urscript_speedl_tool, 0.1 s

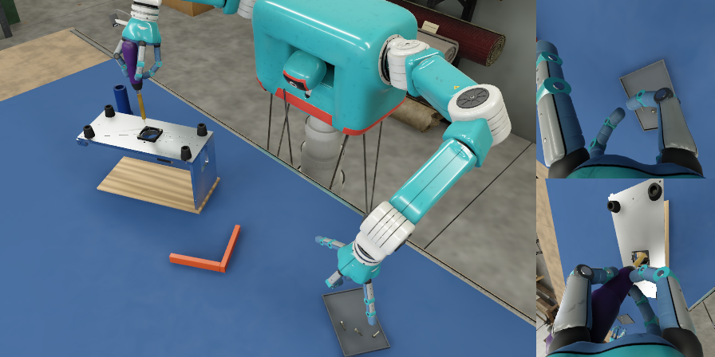R -301 592 1030, -20 91 -36, 93 29 21, 23, tips 0 -22 121, 16 0 118, 0 15 118, -20 0 120. L 155 821 616, -23 95 20, 84 9 53, 8, tips 0 11 111, 96 0 109, 0 -11 111, -96 0 109. Base. Camera 910, 0 66 75, 100 -1 0

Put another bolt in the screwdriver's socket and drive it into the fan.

speedl(in_tool([0.007, 0.008, 0.008, 0.00, 0.00, 0.00]), a=5) # right
rq_move(237) # right
set_thumb([0.000, 0.000, 0.000]) # right
set_index([0.000, 0.000, 0.000]) # right
set_middle([0.000, 0.000, 0.000]) # right
set_ring([0.000, 0.000, 0.000]) # right
speedl(in_tool([-0.148, -0.012, 0.038, -0.20, -0.61, 0.04]), a=5) # left
rq_move(238) # left
set_thumb([0.000, 0.000, 0.000]) # left
set_index([0.000, 0.000, 0.000]) # left
set_middle([0.000, 0.000, 0.000]) # left
set_ring([0.000, 0.000, 0.000]) # left
set_base([0.000, 0.000, 0.00])
